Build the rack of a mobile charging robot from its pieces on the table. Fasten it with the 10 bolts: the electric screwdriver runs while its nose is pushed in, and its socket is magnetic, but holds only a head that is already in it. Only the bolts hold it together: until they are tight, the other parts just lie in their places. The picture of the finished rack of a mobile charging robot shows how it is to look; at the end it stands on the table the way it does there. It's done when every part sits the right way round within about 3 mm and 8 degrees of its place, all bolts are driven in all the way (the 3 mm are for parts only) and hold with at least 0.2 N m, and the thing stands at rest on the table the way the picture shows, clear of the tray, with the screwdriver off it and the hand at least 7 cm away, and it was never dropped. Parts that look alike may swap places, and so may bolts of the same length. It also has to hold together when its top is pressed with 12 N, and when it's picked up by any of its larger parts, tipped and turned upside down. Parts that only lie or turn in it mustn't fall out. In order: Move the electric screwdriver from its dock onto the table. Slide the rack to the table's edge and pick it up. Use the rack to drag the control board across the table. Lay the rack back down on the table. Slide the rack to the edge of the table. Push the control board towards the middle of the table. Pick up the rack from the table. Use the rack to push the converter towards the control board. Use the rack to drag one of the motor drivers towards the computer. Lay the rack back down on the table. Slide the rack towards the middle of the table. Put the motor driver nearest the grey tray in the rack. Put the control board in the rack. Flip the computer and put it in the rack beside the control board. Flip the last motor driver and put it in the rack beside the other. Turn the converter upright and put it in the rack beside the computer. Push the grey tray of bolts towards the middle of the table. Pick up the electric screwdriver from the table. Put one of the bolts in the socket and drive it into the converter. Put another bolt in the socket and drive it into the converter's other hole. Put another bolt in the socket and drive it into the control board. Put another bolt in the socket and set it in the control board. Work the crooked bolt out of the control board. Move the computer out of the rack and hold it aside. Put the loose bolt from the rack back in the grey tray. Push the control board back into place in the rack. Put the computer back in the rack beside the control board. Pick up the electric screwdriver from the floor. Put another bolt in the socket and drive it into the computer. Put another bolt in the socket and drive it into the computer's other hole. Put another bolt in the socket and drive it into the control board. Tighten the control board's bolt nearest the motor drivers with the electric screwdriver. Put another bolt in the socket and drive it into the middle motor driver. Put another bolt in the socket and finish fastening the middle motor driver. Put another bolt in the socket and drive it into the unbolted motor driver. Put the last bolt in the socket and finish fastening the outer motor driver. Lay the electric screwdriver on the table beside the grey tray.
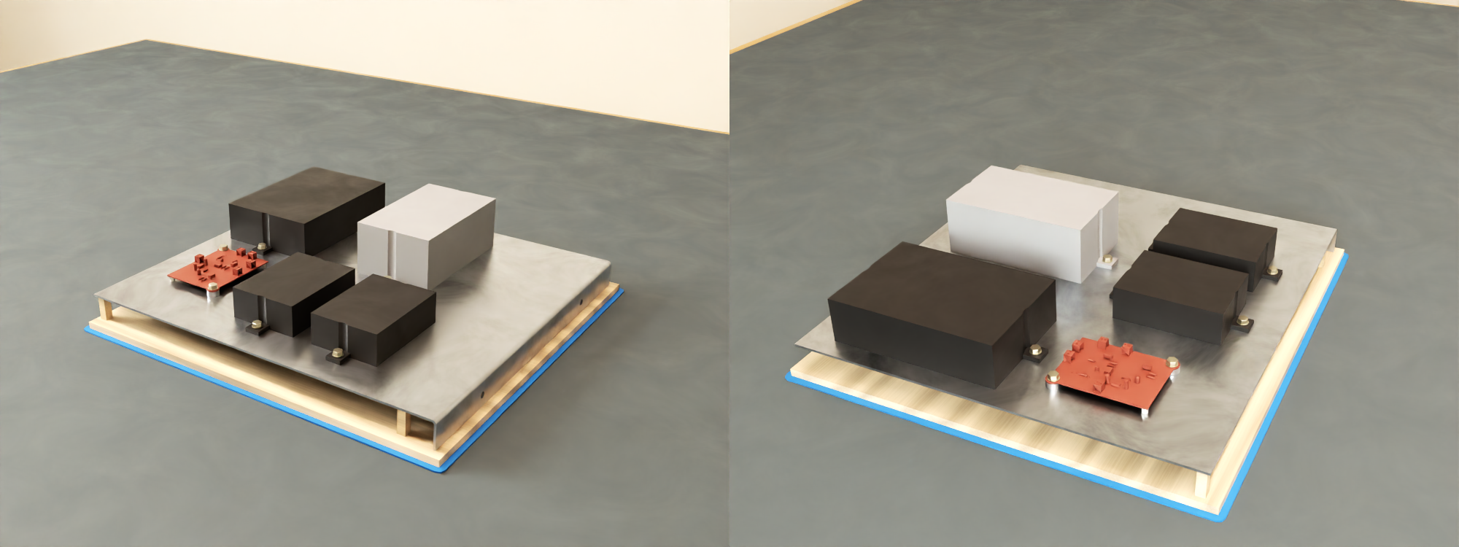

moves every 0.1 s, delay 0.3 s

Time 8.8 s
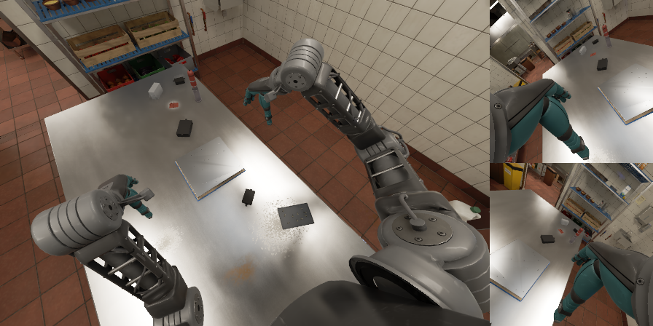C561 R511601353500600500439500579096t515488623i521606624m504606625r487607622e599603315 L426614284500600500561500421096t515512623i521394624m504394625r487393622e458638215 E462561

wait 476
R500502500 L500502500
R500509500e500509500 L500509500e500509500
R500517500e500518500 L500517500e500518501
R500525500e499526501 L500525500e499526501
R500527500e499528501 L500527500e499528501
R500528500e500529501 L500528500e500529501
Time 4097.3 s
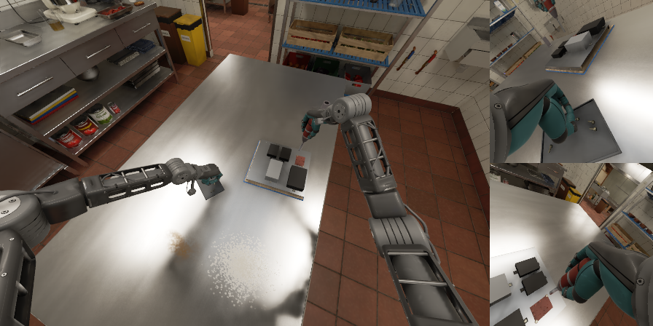C558 R566627368499600496480504598027t515524624i524565625m506566625r490544556e595610266 L464671334500600500420500440000t518460606i519450607m506455563r490457556e387579267 E500558

hold
hold
hold
hold
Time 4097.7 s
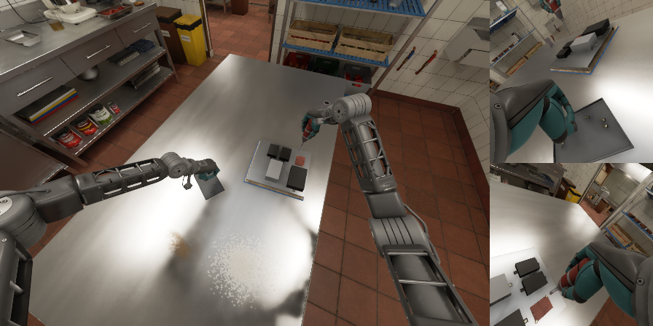C558 R566627368499600496480504598027t515524624i524565625m506566625r490544556e595610266 L462668336500600500420500440000t518460606i519450607m506455563r490457556e386578266 E500558

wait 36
L500500500500498500500i501505497m500500501e502495502
L500500500500492500500t500499499i500500499m500499503r500501503
L501500499500487500500t500503500i499494500m500501508r500502508
L501500498500483500500t500505500i499492500m500501506r500501507
L500499497500481500500r500501506
L500500497500480499500m500500502r500501503
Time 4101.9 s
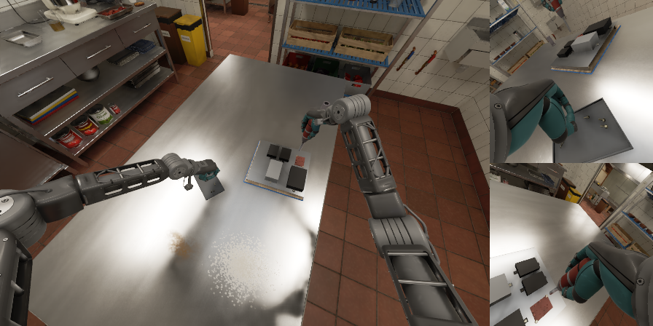C558 R566627368499600496480504598027t515524624i524565625m506566625r490544556e595610266 L462669336500600500423500436000t518460606i519449607m506455564r490458557e387577267 E500558

L500500498500480499500m500500502r500501502
L500500498500479500500m500500502
L500499498501479500500m500500502
L500500498501480500500m500500502
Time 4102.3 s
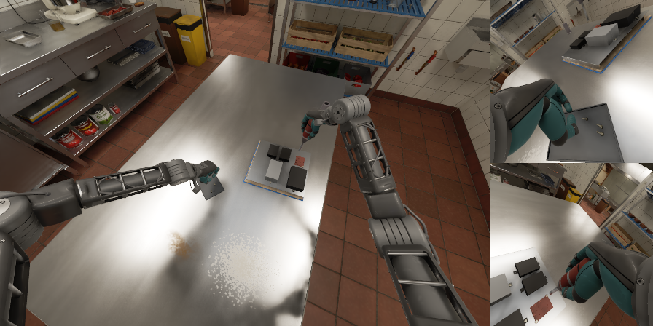C558 R566628368499600496480504598027t515524624i524565625m506566625r490544556e595610266 L462669335500600500441500419001t517464606i518441607m506456570r490460565e385578265 E500558

Rm500486494 L501500497500480500500m500500502e503508502
L501500497500480500500
L501500498500480500500
L501500498500480500500
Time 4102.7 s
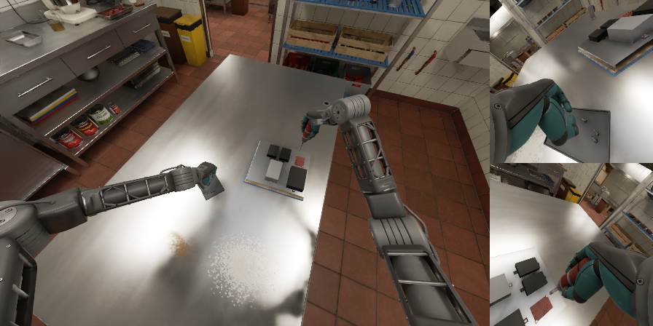C558 R566628368499600496480504598027t515524624i524565625m506566625r490544556e595610266 L462669334500600501467501406001t517465606i518441607m506456573r490460566e384584263 E500558

L501500498500480500500
L501500498500480501500
L500500497500481501500e512505507
L501500497500481500500
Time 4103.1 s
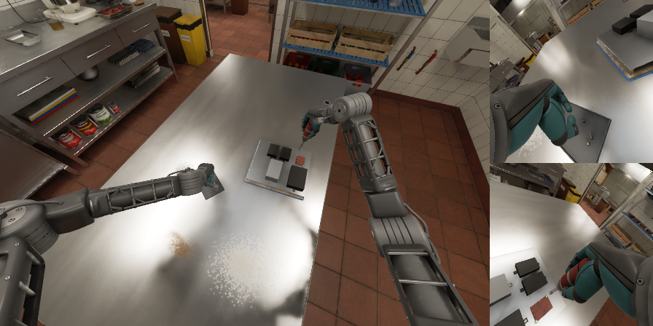C558 R568627367499600496481504598027t515524624i524565625m507567625r490544556e596610265 L464669333501600500495500400001t518465606i518441607m507456574r490460566e388587265 E500558

L500500498500480500500
L501501497500480501500
L501500497500480501500
L501500497500480500500e514505507
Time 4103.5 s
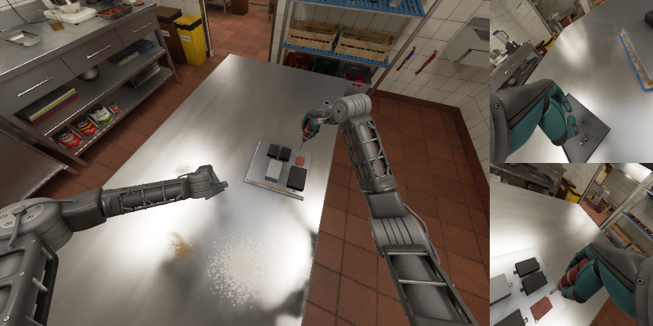C558 R566627368499600496480504598027t515524624i524565625m507567625r490544556e595610266 L462668332500600501523500403001t518465606i518441607m507456574r490460566e391589267 E500558

L501500497500480500500
L501500498501481501500
L501501497500480501500
L501500497500480500500
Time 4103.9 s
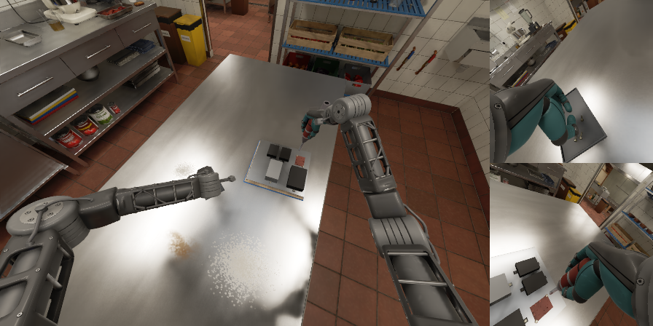C558 R566627368499600496480504598027t515524624i524565625m507567625r490544556e595610266 L462669330500600500550500414001t518465606i518441607m507456574r490460566e396593270 E500558

L501500498500480500500
L501500498500480501500e516505506
L501500498500481501500
L501500498500481500500
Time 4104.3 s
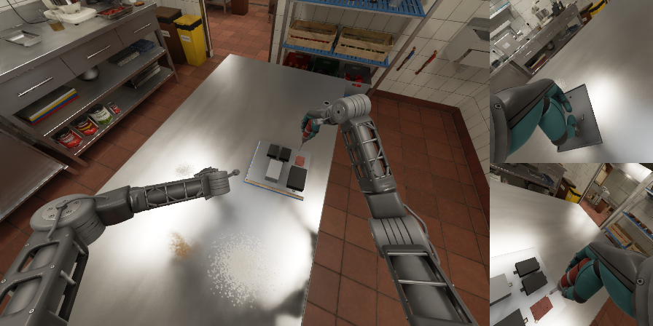C558 R566627368499600496480504598027t515524624i524565625m507567625r490544556e595610266 L463669329499600501573501431001t518465606i518441607m507456574r490460566e402596272 E500558

L500500498500480500500
L501500498500480500500
L501500498500483501500
L501500499500488501500
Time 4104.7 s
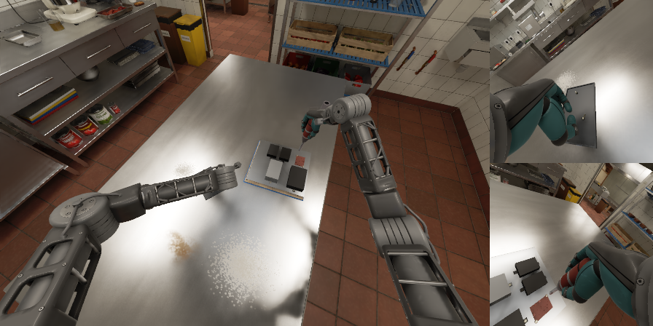C558 R566627368499600496480504598027t515524624i524565625m507567625r490544556e595610266 L463669328499600500589501454001t518465606i518441607m507456574r490460566e408599273 E500558

L501500499500492500500
hold
hold
hold
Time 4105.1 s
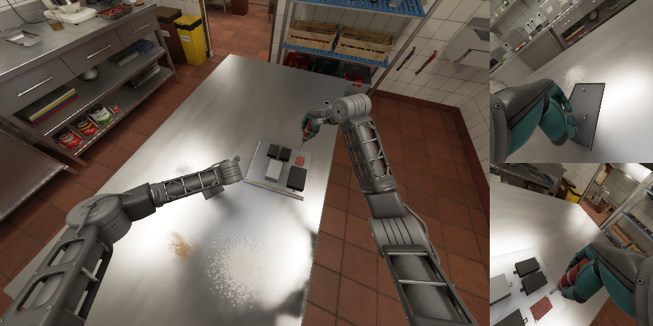C558 R566627368499600496480504598027t515524624i524565625m507567625r490544556e595610266 L463669327498600500597502477001t518465606i518441607m507456574r490460566e414602274 E500558

Rt504531489
hold
Rt503531489i498486495
hold
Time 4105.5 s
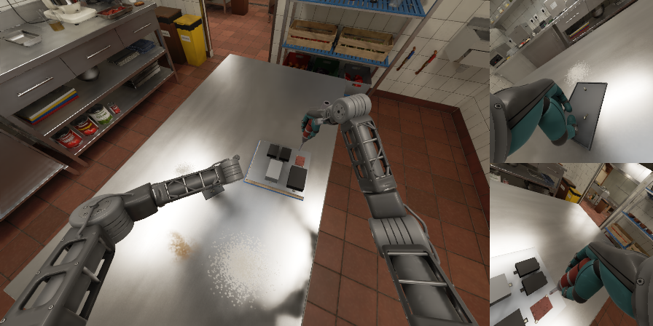C558 R566627368499600496480504598027t515524624i524565625m507567625r490544556e595610266 L463669327499600500598501480001t518465606i518441607m507456574r490460566e414602274 E500558

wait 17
Rt502531489
hold
hold
hold
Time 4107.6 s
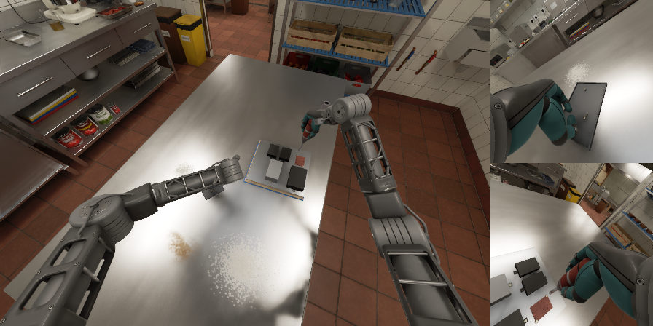C558 R566627368499600496480504598027t516524624i524565625m507566625r490544556e595610266 L463669327499600500598501480001t518465606i518441607m507456574r490460566e414602274 E500558

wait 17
L500500501
L501505505
L502511509
L503516510
L503516510e512502502
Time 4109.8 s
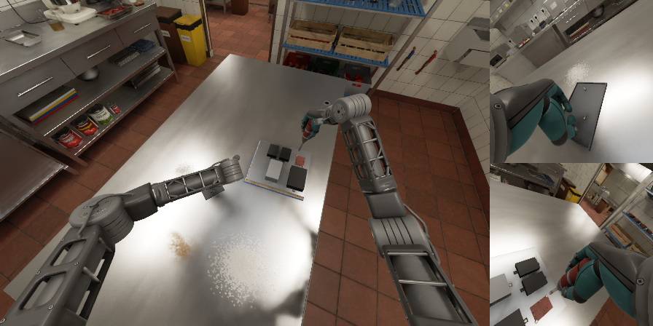C558 R566627368499600496480504598027t516524624i524565625m507566625r490544556e595610266 L463669327499600500598501480001t518465606i518441607m507456574r490460566e414602274 E500558

L502515507
L501512504
L500508501
L500503500
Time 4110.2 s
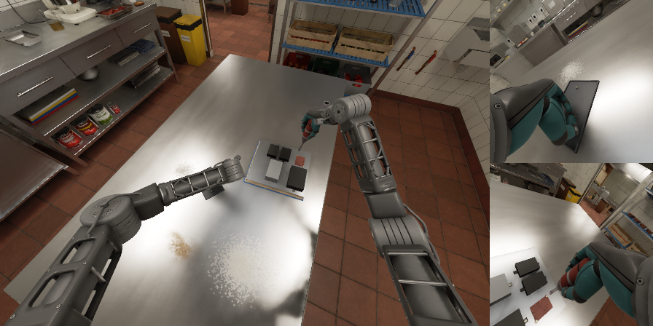C558 R566627368499600496480504598027t516524624i524565625m507566625r490544556e595610266 L464676331498600500598502480001t518465606i518441607m507456574r490460566e418604275 E500558

Li500500501
hold
Lt500501501
Li500499501
hold
Lt500496500i500504501
L501500500
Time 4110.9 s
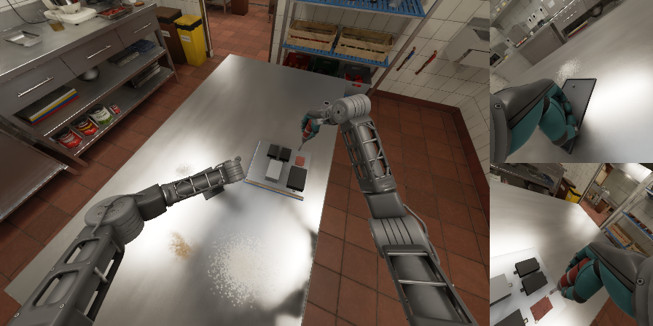C558 R566627368499600496480504598027t516524624i524565625m507566625r490544556e595610266 L464678332498600500598502480001t517465606i519441607m507456574r490460566e420605274 E500558

L501500500t500496500i500505500
Li501505500
Ri498487496 L501500500t500497500
Lt500497500
Lt500500499i500501499
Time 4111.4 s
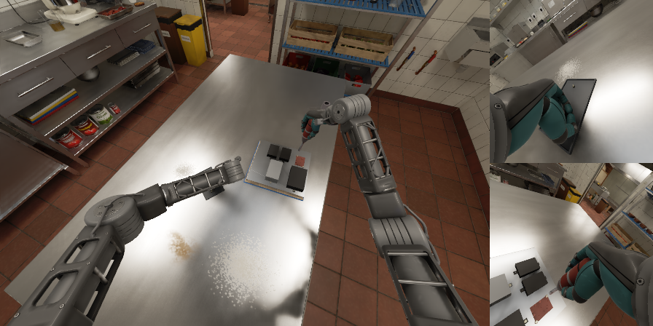C558 R566627368499600496480504598027t516524624i524565625m507566625r490544556e595610266 L464678332498600500598502480000t518461606i519445608m507456574r490460566e420605274 E500558

Lt500498497i500503497m500500499r500500499
Li501504497m500500497r500500497
Lt501497498i501504498
Lt501496499m500500497r500500497
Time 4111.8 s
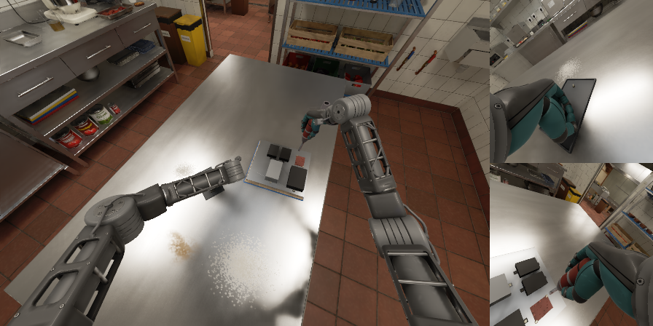C558 R566627368499600496480504598027t516524624i524565625m507567625r490544556e595610266 L464678332499600500598501480000t517460607i519447609m507456574r490460566e420605274 E500558

Li501505498m500500497r500500497
Lt500495498m500500497
Li500505497m500500497r500500497
Lt501494497m500500497
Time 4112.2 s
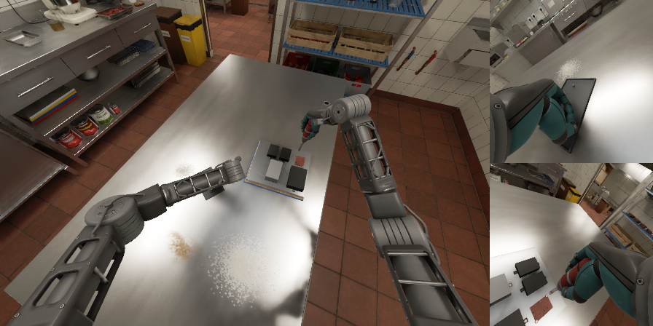C558 R566627368499600496480504598027t516524624i524565625m507567625r490544556e595610266 L464678332499600500598501480000t518461606i520448608m507456571r490460563e420605274 E500558

Li500506496m500500497r500499498
L500499500i501505497m500500497r500499498
L500497500t501495498m500499498
L500494500t501496498i501504498r500499499
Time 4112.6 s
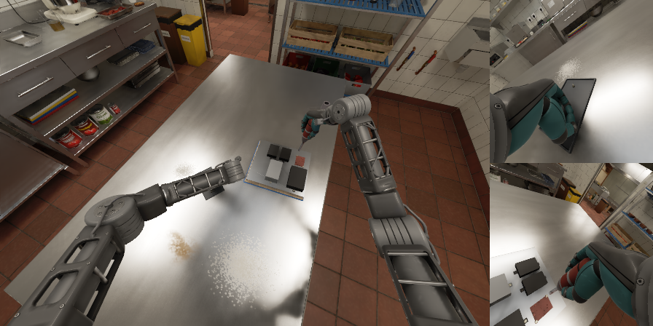C558 R566627368499600496480504598027t516524624i524565625m507567625r490544556e595610266 L464678332499600500598501480000t517461606i519448608m507456567r490460559e420605274 E500558

L500491501t501497498i501503498r500498500
L500489501m500500501r500499501
Li500502498m500500502
Lt500498499m500501503r500501502
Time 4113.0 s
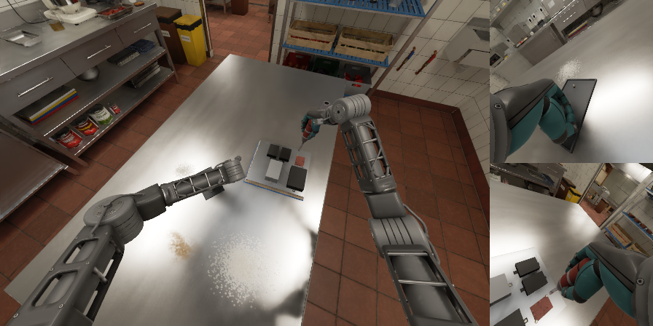C558 R566627368499600496480504598027t516524624i524565625m507567625r490544556e595610266 L464677331499600500598501480000t517461606i519448608m507455564r490459557e420605275 E500558

L500500500i500502499
Lm500500502r500501502
hold
hold
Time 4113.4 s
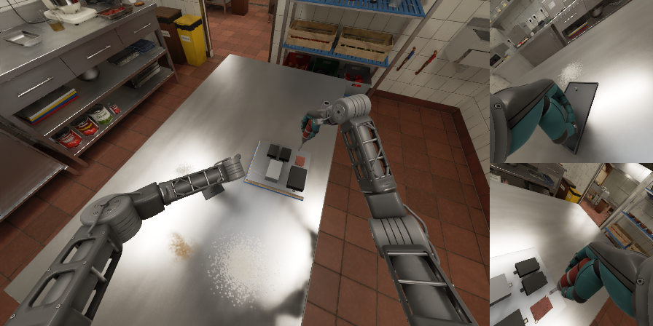C558 R566627368499600496480504598027t516524624i524565625m507567625r490544556e595610266 L464674332499600500598501480000t518461606i519448608m507456566r490458558e419604275 E500558

Lm500500501
Lr500500501
hold
hold
Lm500500501
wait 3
